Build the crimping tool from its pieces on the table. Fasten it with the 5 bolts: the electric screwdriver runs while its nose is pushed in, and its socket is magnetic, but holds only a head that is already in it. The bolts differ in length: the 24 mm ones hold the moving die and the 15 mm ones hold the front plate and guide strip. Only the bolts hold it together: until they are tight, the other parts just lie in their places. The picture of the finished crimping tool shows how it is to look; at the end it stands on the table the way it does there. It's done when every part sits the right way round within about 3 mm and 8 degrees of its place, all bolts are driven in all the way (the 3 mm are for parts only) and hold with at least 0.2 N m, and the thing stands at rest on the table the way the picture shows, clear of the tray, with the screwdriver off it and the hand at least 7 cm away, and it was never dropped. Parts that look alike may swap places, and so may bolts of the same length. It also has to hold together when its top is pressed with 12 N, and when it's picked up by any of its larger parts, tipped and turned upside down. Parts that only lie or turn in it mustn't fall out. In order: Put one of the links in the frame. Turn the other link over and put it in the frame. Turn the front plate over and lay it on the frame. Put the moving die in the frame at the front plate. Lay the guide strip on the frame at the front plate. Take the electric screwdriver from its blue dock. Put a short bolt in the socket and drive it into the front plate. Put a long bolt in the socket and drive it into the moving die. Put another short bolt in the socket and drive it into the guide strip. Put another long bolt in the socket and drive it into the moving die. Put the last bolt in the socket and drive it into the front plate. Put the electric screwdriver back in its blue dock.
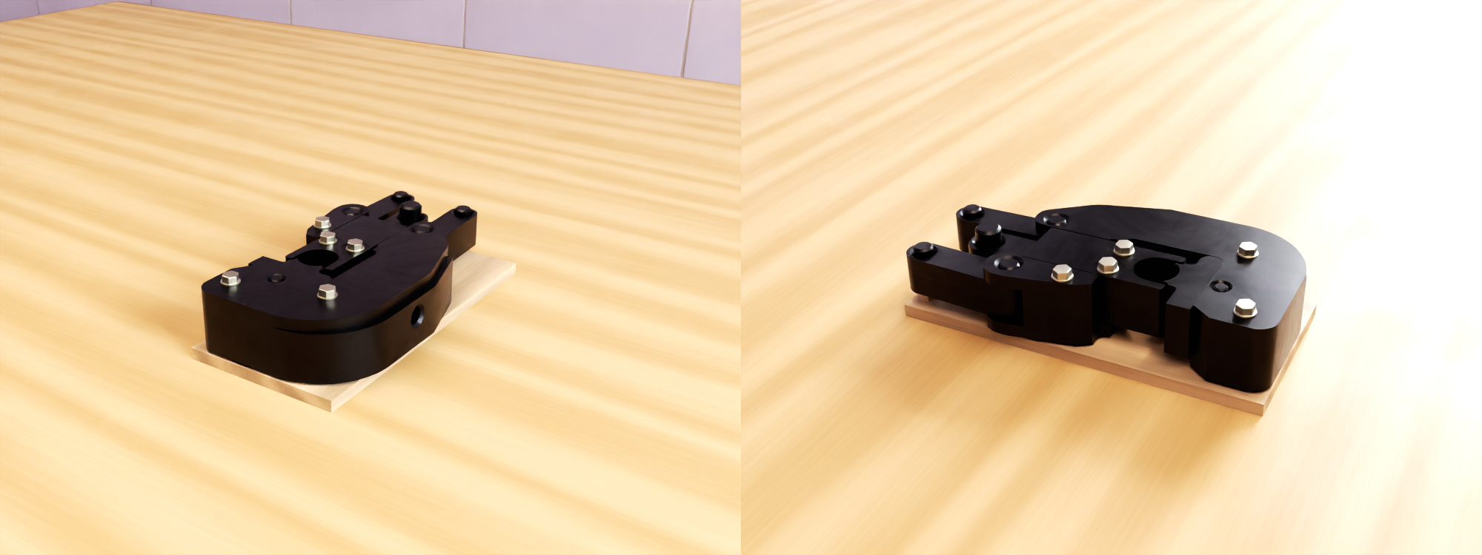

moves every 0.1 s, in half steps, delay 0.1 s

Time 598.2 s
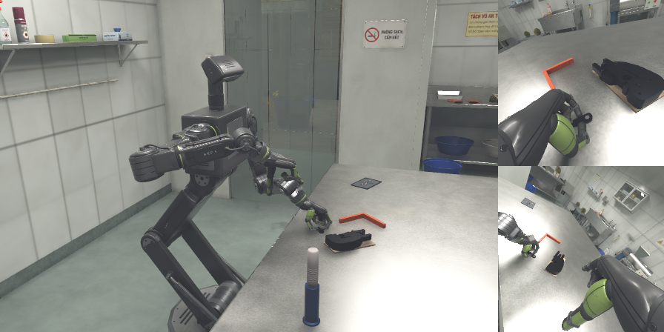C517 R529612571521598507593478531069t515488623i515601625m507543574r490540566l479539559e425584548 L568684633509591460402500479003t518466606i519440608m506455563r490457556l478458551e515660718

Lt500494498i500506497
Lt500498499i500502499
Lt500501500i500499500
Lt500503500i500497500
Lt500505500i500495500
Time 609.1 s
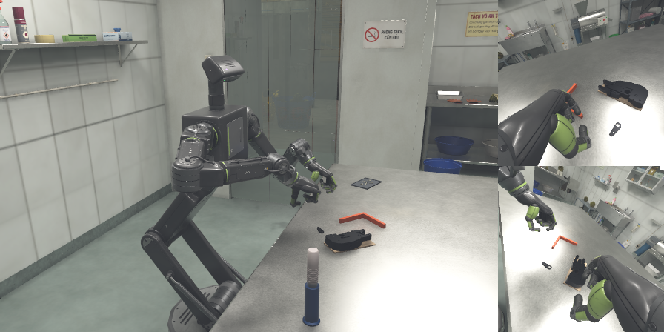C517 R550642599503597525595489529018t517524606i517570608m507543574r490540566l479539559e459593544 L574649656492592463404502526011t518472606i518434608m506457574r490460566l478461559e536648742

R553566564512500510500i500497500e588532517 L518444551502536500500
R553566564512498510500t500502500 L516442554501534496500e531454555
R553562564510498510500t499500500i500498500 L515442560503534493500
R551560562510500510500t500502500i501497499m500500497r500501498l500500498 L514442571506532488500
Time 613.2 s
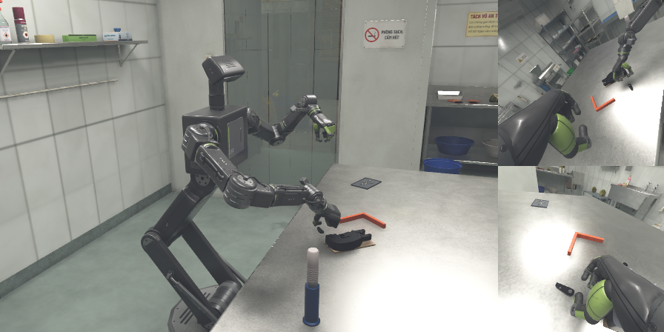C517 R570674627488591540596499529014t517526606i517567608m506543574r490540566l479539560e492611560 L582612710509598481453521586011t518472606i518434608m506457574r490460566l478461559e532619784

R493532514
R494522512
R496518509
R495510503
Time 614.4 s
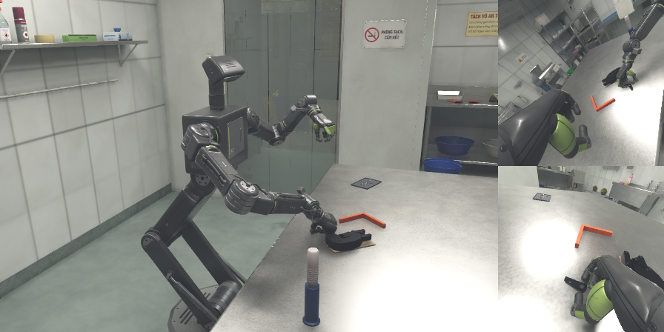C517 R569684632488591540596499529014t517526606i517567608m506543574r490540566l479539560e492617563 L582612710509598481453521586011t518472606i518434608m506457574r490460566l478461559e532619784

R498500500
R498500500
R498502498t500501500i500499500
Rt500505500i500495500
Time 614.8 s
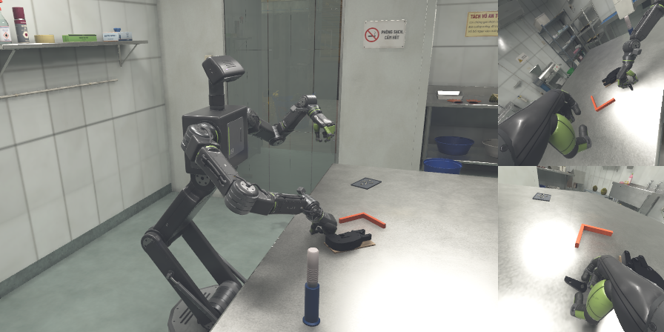C517 R569684632488591540596499529014t517526606i517567608m506543574r490540566l479539560e492617563 L582612710509598481453521586011t518472606i518434608m506457574r490460566l478461559e532619784

hold
Rt500501500i500499500
Rt500502499i500498499m500500499r500500499l500500499
Rt500505498i501496498m500500497r500500497l500500497
R498500500t500506498i501494498
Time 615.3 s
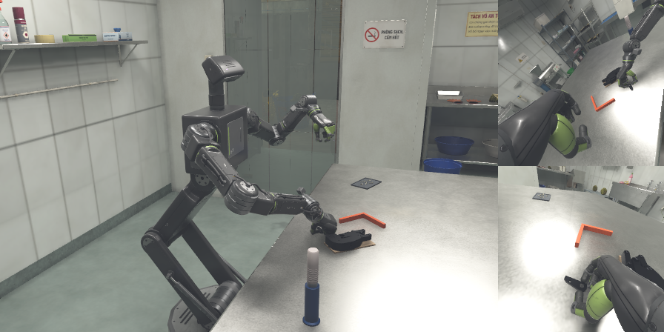C517 R569685631488591540596499529008t518530606i518563607m506543573r490540565l479539559e492617563 L582612710509598481453521586011t518472606i518434608m506457574r490460566l478461559e532619784

R498500500t500506498i501495498m500500497r500500497
Rm500500497r500500497l500500498
Rt500505499m500500497l501500498
Rt500504499m500500497r500500497l501501498
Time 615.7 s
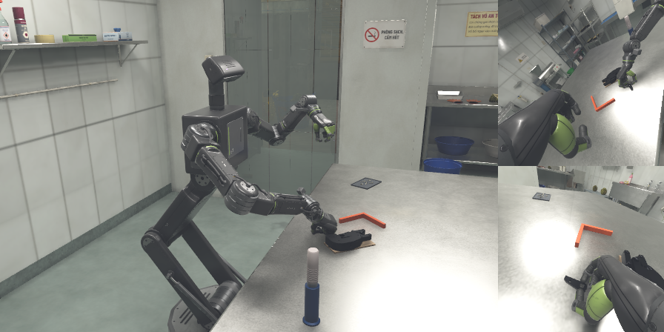C517 R569685631489591540596499529005t518532605i518561607m507543569r490540561l479539556e492617563 L582612710509598481453521586011t518472606i518434608m506457574r490460566l478461559e532619784

R498502500t500505498i500495498m500500497r500500497l500501498
Ri501495498m500500497l500500498
R498500500m500500497r500501497l500500498
Rl500500498
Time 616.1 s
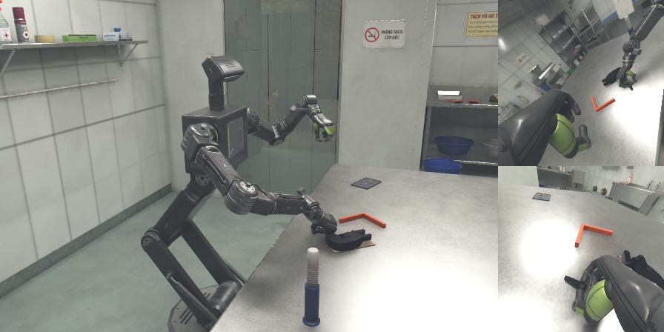C517 R569685631489591540596499529005t518533605i518561607m507544566r490540559l479540553e492617563 L582612710509598481453521586011t518472606i518434608m506457574r490460566l478461559e532619784

Rm500501498
Rr499501499l500501499
Rm500501499
Rr500501499l500501499
Rr500501499
Rl500501499
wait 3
Re452598533
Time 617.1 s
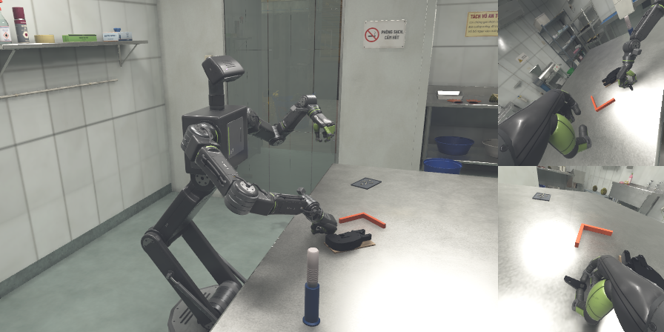C517 R569685631489591540596499529005t518533605i518561607m507545563r490543556l478542551e492617563 L582612710509598481453521586011t518472606i518434608m506457574r490460566l478461559e532619784

hold
Rt501506498i501493498
R496498493498500498500 L498496498
R497496497491500498500
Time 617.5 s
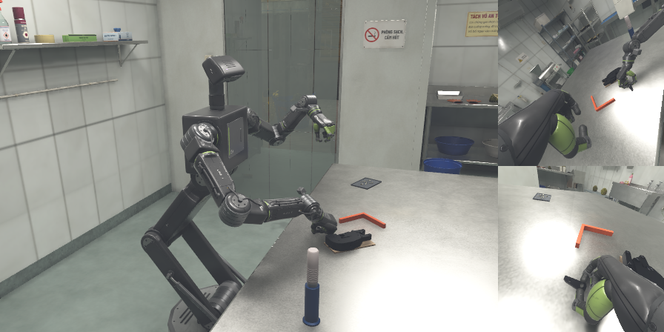C517 R569685632489591540596499530005t518533606i519561607m507545563r490543556l478542551e486629567 L582612711509598481453521586011t518472606i518434608m506457574r490460566l478461559e532619784

R498494498485500495500
R497490503478500493500
R497486505474500492500t500506497
R497484505471498490500
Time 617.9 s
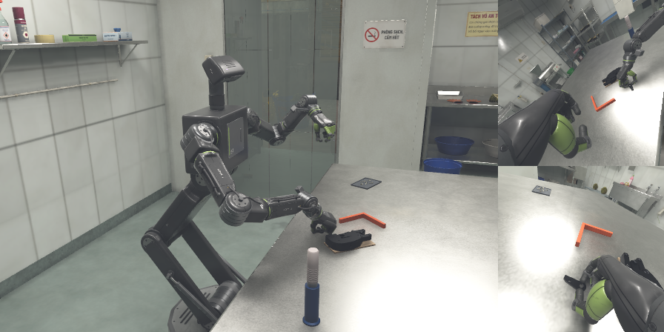C517 R569684631491595530595499530005t518533606i519561608m507545563r490543556l478542551e487628567 L583612710509598481453521586011t518472606i518434608m506457574r490460566l478461559e532619784

R497484505471498490500
R497486507471500490500
R497486507471500490500
R495488507469500490500
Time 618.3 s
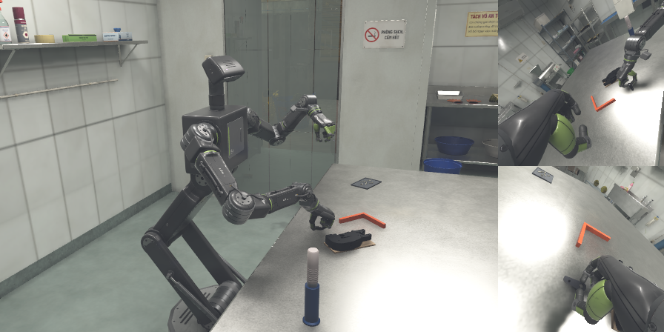C517 R569681632499600507595499530005t518533606i519561608m507545563r490543556l478542551e491628569 L582612710509598481453521586011t518472606i518434608m506457574r490460566l478461559e532619784

R494488510469500490500
R494488510471500490500
R496488509472500492500
R495490507470500492500
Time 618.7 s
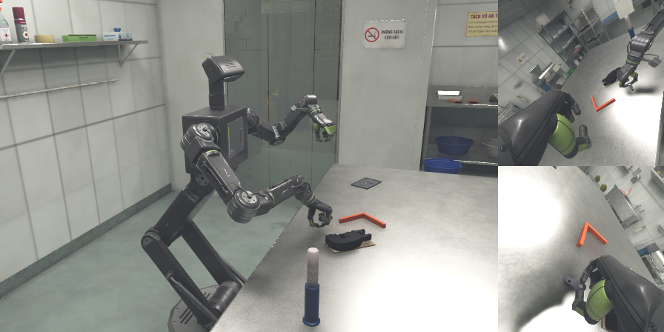C517 R568679633507599485595498531005t518533606i519561608m507545563r490543556l478542551e495628573 L582612710509598481453521586011t518472606i518434608m506457574r490460566l478461559e532619784

R496492509469500490500i501494496
R494492510471500490500
R494492512471500490500e529498528
R494494512469500490500
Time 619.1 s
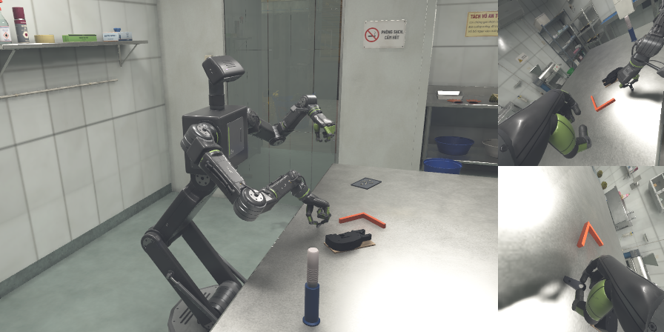C517 R568677634513592463595499531005t518533606i519561608m507545563r490543556l478542551e501629578 L582612710509598481453521586011t518472606i518434608m506457574r490460566l478461559e532619784

R494494512469500490500
R494494512470500492500
R494494512472500492500
R494494512471500490500
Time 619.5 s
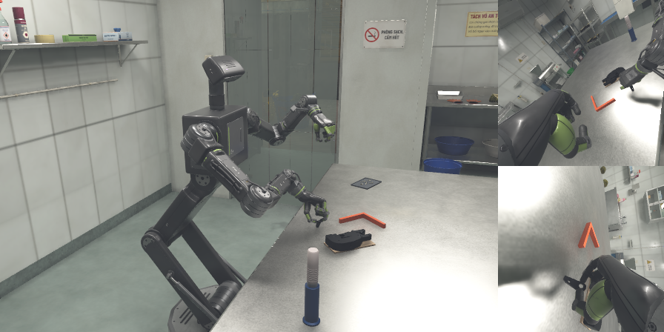C517 R568676635518582446595499531005t518533606i519561607m507545563r490543556l478542551e505629584 L582612710509598481453521586011t518472606i518434608m506457574r490460566l478461559e532619784

R494496510469500490500
R494498510469500490500
R494498512469500490500
R492498512472500492500
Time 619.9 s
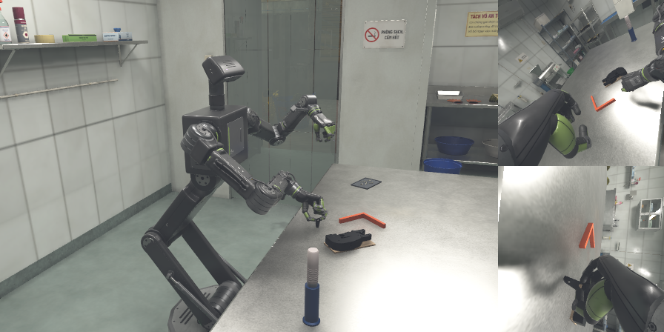C517 R567674637524566429595499531005t518533606i519561607m507545563r490543556l478542551e509630592 L582612710509598481453521586011t518472606i518434608m506457574r490460566l478461559e532619784

R491500516472500492500
R488502527474500492500
R483504543480500494500
R478510558496500499500e492530557
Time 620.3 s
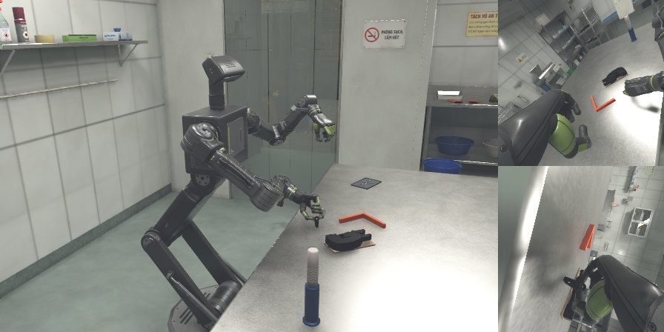C517 R565674642528547416595500531005t518533606i519561607m507545563r490543556l478542551e513632605 L582612710509598481453521586011t518472606i518434608m506457574r490460566l478461559e532619784

R477516562511500504500e474544549
R483522545517500504500i501494497e466544530
R489522523515500505500e468536513
R493518508513500503500
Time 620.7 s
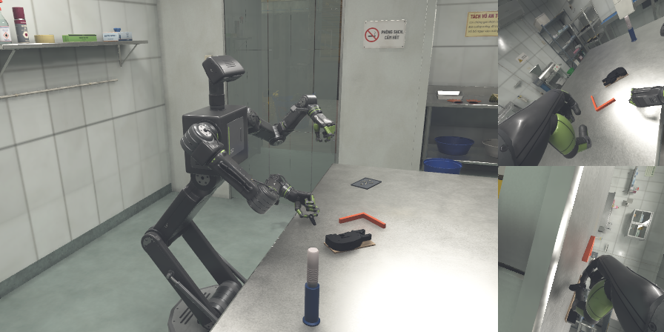C517 R562678653526553419595500531005t518533606i519561607m507545563r490543556l478542551e506641612 L582612710509598481453521586011t518472606i518434608m506457574r490460566l478461559e532619784

R497514503511498502500e481518498
R498512502509498502500t501506497
R496510501509500502500e482516502
R498504500
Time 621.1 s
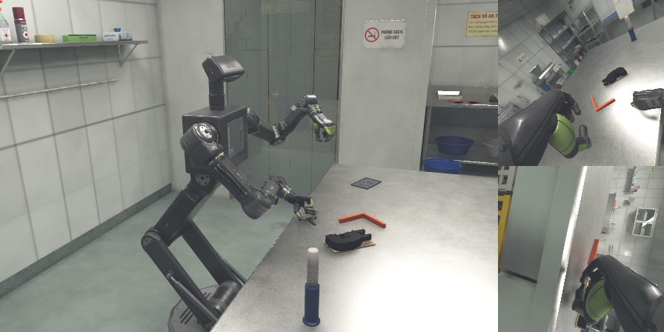C517 R561682655525559424595500531005t518533606i519561607m507545563r490543556l478542551e503644612 L582612710509598481453521586011t518472606i518434608m506457574r490460566l478461559e532619784

Rt501507497
R498500498
hold
hold
Rt501506498i500494498
